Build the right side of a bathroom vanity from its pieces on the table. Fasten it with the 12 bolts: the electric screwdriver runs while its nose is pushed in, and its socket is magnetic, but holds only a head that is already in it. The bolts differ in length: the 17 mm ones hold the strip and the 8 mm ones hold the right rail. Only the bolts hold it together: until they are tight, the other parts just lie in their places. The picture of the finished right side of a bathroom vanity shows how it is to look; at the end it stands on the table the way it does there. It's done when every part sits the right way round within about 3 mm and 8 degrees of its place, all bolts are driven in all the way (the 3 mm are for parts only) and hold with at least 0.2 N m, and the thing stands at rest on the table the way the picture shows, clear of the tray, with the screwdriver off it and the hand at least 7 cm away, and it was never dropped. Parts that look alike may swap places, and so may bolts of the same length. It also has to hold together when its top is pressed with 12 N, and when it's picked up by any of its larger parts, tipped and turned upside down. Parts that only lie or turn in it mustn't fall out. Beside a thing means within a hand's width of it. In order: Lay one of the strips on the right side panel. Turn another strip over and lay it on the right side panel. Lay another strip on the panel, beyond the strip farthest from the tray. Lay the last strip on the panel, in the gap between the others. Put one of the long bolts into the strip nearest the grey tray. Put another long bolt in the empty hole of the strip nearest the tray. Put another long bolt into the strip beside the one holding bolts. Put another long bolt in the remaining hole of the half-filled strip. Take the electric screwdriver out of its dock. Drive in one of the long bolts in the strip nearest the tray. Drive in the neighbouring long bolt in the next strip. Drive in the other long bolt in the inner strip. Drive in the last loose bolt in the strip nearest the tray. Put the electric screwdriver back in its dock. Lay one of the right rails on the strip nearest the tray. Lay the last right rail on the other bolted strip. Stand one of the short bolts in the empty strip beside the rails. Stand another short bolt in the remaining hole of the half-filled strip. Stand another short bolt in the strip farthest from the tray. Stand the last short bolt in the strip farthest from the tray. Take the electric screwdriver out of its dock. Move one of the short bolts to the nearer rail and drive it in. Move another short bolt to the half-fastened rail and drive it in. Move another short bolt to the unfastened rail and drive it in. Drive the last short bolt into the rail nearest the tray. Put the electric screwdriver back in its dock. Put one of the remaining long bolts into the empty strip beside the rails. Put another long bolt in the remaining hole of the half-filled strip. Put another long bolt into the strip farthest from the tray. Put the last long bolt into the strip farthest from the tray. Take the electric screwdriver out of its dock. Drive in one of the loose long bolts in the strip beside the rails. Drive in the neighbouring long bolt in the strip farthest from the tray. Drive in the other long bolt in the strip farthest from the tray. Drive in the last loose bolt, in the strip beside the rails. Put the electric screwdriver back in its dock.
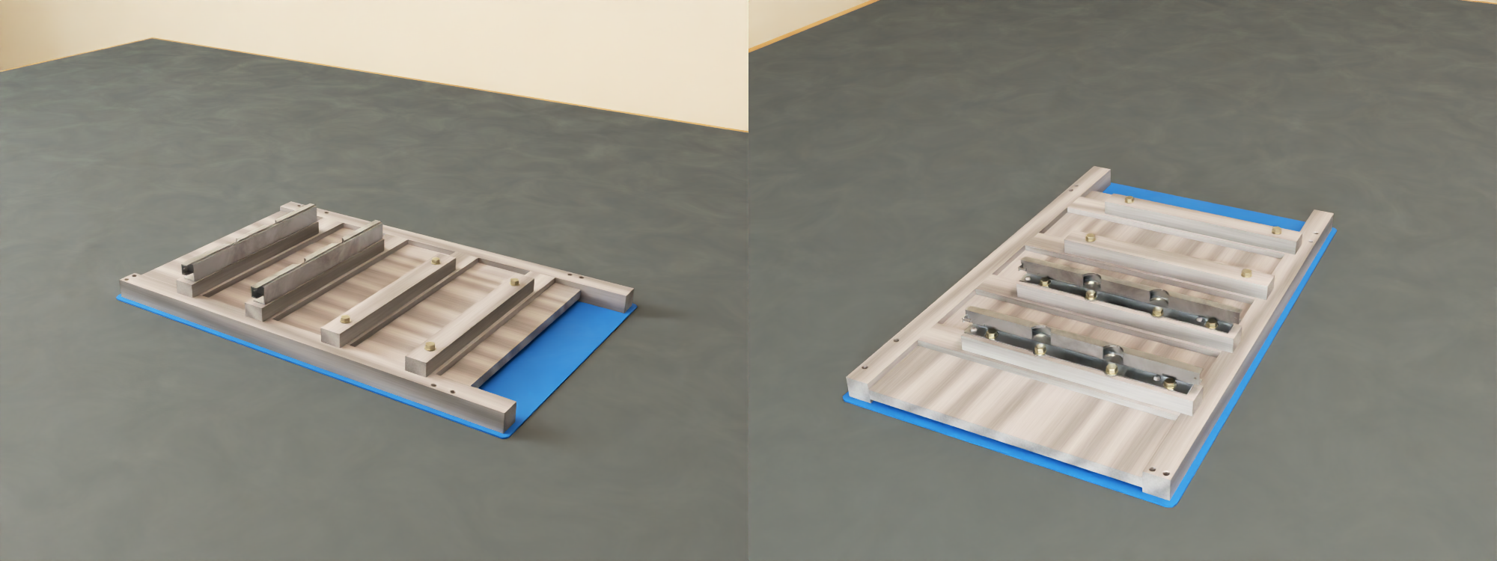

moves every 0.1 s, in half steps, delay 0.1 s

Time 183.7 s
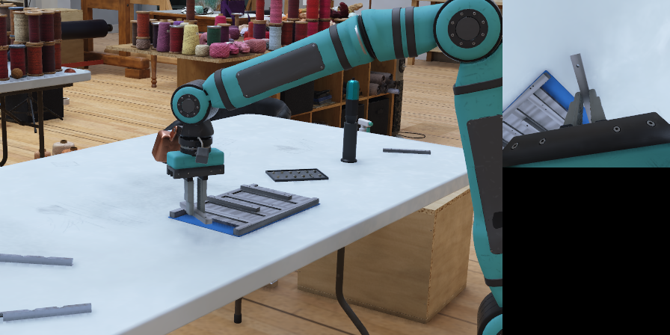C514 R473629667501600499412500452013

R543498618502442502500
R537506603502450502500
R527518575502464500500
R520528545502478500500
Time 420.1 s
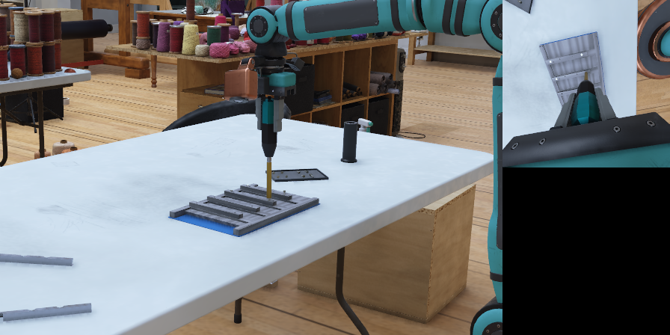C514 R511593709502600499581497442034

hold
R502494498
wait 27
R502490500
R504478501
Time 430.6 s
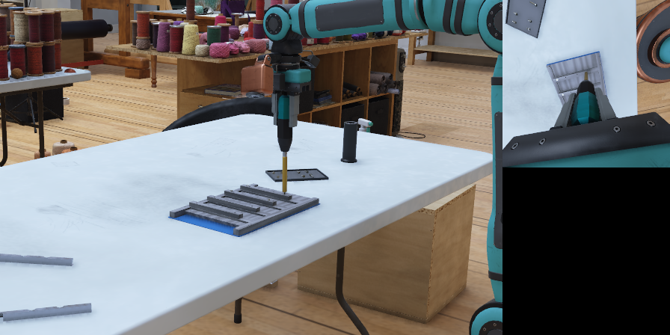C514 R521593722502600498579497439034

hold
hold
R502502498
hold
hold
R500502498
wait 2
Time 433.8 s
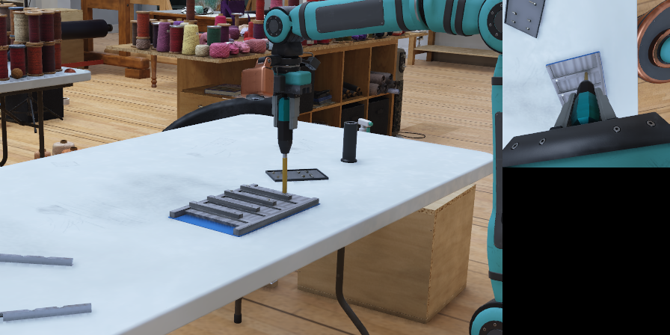C514 R521594722502600498579497439034

hold
hold
R500504498
hold
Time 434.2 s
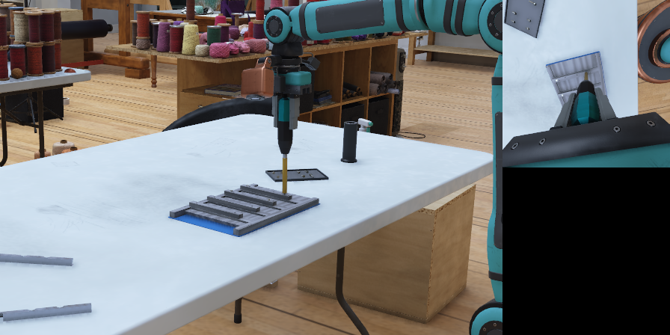C514 R521595722502600498579497439034

hold
R502504498
hold
R502504498
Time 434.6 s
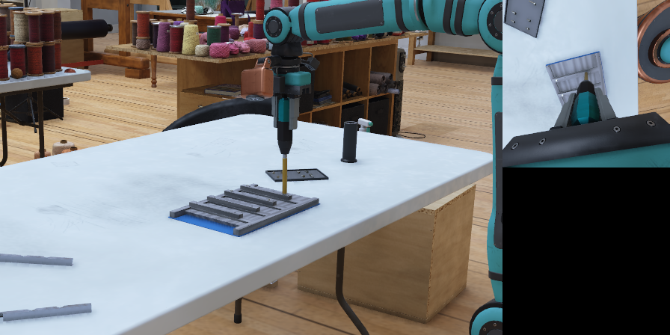C514 R521595722502600498579497439034

hold
hold
hold
R502504498
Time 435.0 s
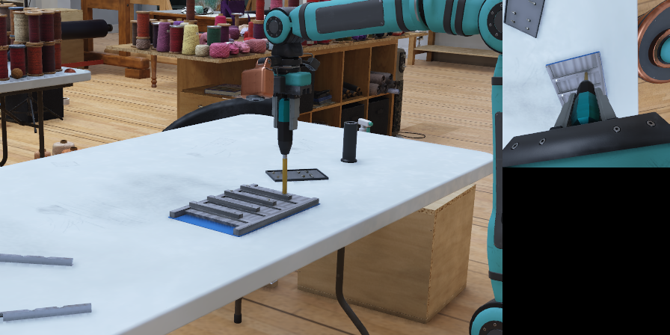C514 R521595722502600498579497439034

hold
hold
R502504498
hold
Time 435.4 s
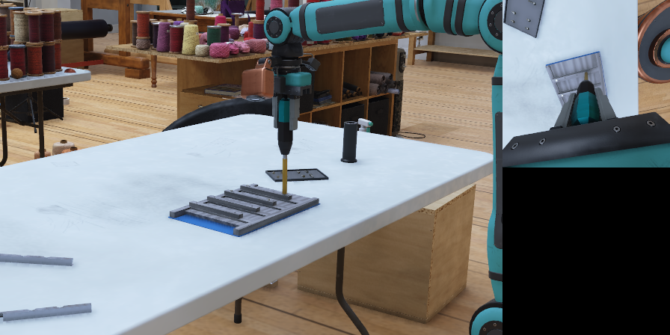C514 R521595722502600498579497439034

hold
R500504498
hold
hold
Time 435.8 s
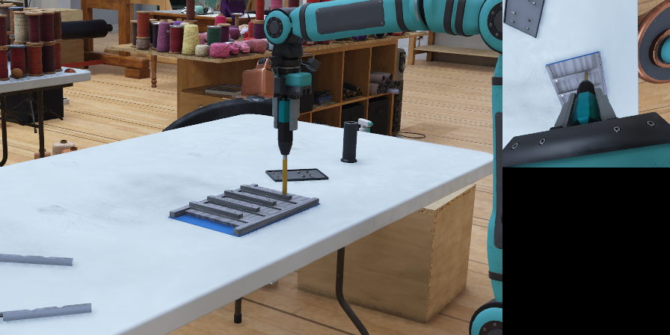C514 R521595722502600498579497439034

hold
R502504498
hold
hold
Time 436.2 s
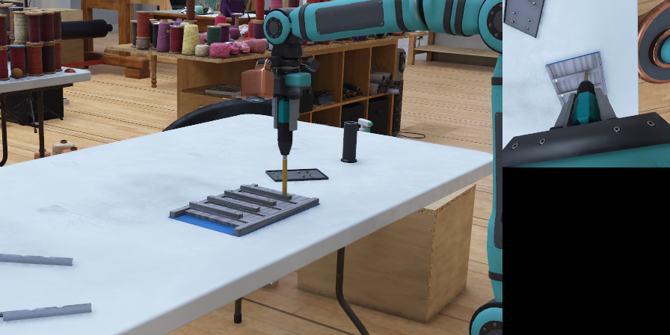C514 R521595722502600498579497439034

hold
hold
hold
hold
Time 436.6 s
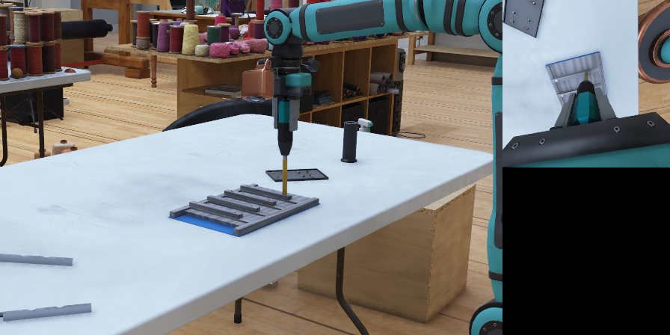C514 R521595722502600498580497439033

hold
hold
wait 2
R500500498
R500496498
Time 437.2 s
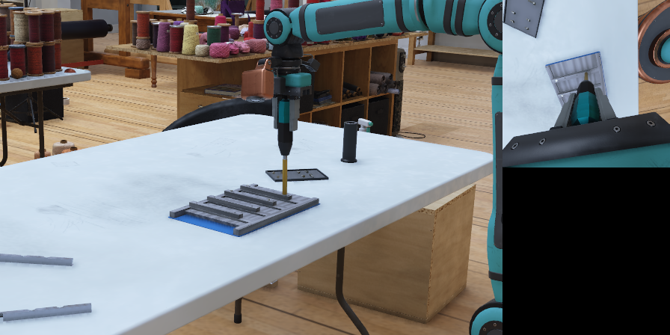C514 R521595722502600498579497439034

R500494498
R502494498
hold
hold
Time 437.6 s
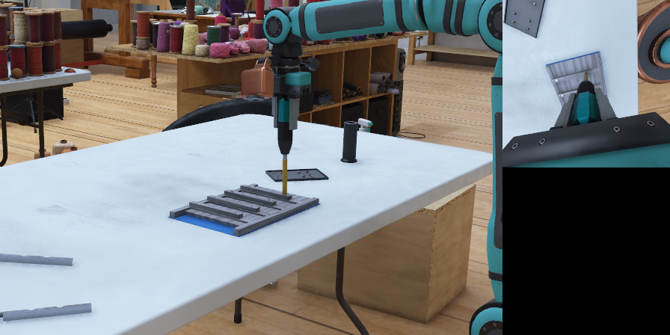C514 R521595722502600498579497439034

hold
hold
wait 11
R500496498500498500500
R500496498500494500500
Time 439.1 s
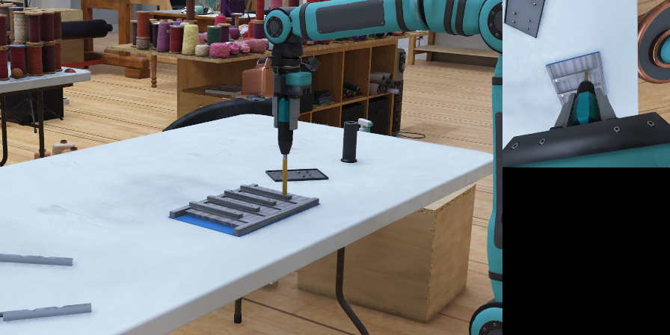C514 R521595722502600498579497439034

R500494498500492500500
R502490498
R502486498
R502480498
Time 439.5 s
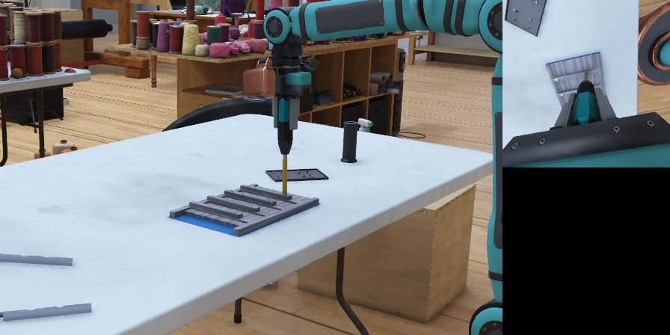C514 R521595722502600498581497442034

R500480498
hold
hold
hold
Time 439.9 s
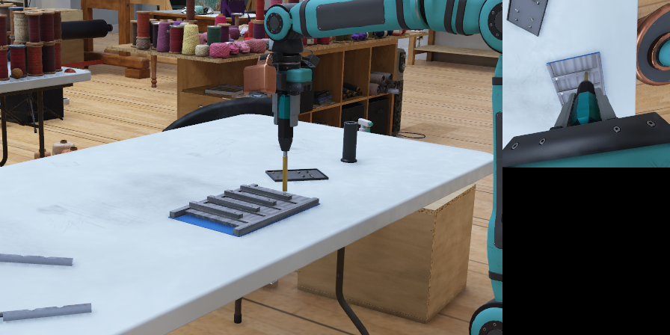C514 R521593722502600498582497442034

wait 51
R502494498
R502484498
R502470500
R503448507
